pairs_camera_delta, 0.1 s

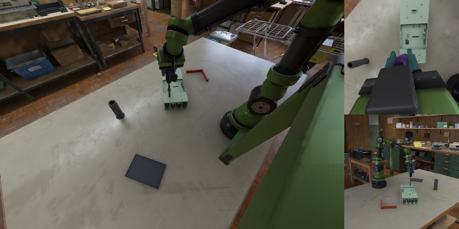R -20 -195 523, -16 12 98, 96 -20 19, 32. Camera 536, 0 -58 -81

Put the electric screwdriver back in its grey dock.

position x=+1 y=-3 z=-4 rotation rx=-0.3 ry=+0.0 rz=+0.0 grip=-32
